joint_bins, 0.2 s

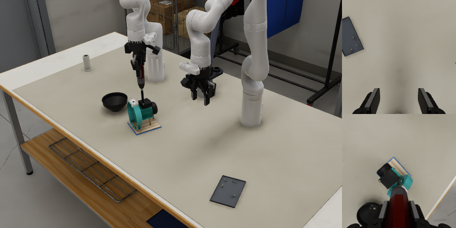R joints 25 29 -28 72 13 82 69, 433 0 305, 0 1 -100, 86 50 0, 30. L joints 22 6 23 106 -3 69 2, 400 319 281, 0 0 -100, 0 -100 0, 57. Camera 1416 1238 1095, -57 -61 -54, -71 70 -4

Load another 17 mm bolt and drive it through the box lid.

128 128 128 130 128 126 128 57 128 128 128 128 128 128 128 169
